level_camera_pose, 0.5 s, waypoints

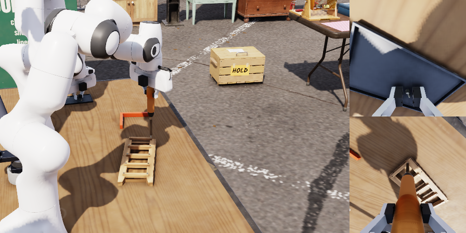R -78 706 1682, 1 100 2, 74 1 -67, 34. L -458 919 2127, 0 100 0, 68 0 73, 13. Camera 940, 1 43 90, 100 -2 0
R481677671501600502574501433034 L385730782500600500568500573013

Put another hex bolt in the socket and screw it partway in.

R481676671501600502574501433000 L389727779500600500568500573019
